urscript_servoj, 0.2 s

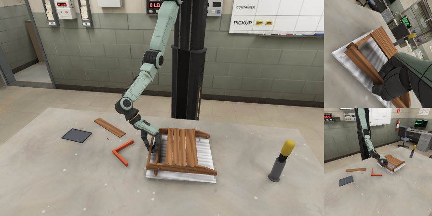R joints -14 35 38 44 -78 -130, 606 276 51, 23 21 -95, -59 81 4, 1, tips 20 47 148, 26 66 149, 6 68 150, -17 69 145. Torso joints 764. Base. Camera 1147 823 768, -64 -56 -53, -65 76 -1
servoj([-0.2449, 0.6063, 0.6660, 0.7638, -1.3548, -2.2607])
rq_move(252)
set_thumb([0.020, 0.047, 0.148])
set_index([0.026, 0.066, 0.149])
set_middle([0.006, 0.068, 0.150])
set_ring([-0.017, 0.069, 0.145])
set_torso([0.764])
set_base([0.000, 0.000, 0.0000])

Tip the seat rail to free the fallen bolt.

servoj([-0.2525, 0.5740, 0.7526, 0.7418, -1.3759, -2.2120])
rq_move(255)
set_thumb([0.023, 0.079, 0.134])
set_index([0.026, 0.049, 0.142])
set_middle([0.006, 0.058, 0.145])
set_ring([-0.015, 0.063, 0.142])
set_base([0.000, 0.000, 0.0002])
